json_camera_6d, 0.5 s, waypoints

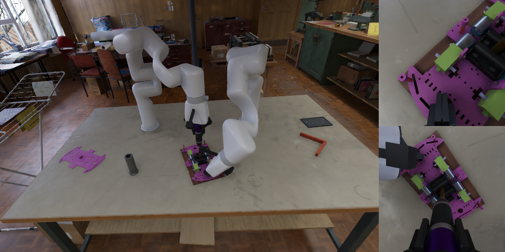R 41 16 904, 9 83 55, -93 -13 35, 31. L 88 209 900, -44 54 72, 51 -51 70, 0. Camera 724, -8 -83 -55
{"right": {"position": [0.041, 0.016, 0.904], "rotation": [-0.358, 0.538, -0.763, -0.929, -0.127, 0.346], "gripper": 0.031}, "left": {"position": [0.088, 0.209, 0.900], "rotation": [-0.737, -0.674, 0.048, 0.509, -0.507, 0.696], "gripper": 0.000}}

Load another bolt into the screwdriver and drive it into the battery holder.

{"right": {"position": [0.036, -0.023, 0.880], "rotation": [-0.357, 0.538, -0.764, -0.929, -0.120, 0.349], "gripper": 0.000}, "left": {"position": [0.087, 0.206, 0.899], "rotation": [-0.738, -0.674, 0.048, 0.509, -0.508, 0.694], "gripper": 0.000}}
